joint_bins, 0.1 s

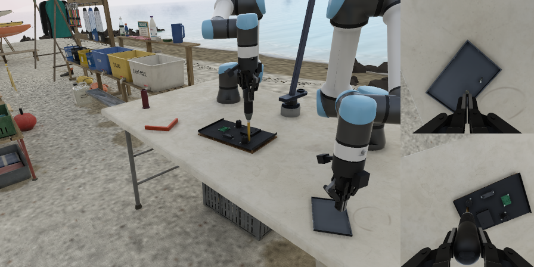R joints 42 20 83 102 89 57, 432 104 235, -2 1 -100, -26 -97 -1, 36. L joints -33 19 113 132 90 42, 577 596 59, 0 0 -100, -97 25 0, 2. Camera 1263 898 590, -54 -73 -41, -79 61 -6

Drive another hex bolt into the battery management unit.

128 128 127 127 128 128 62 128 128 128 128 128 128 0
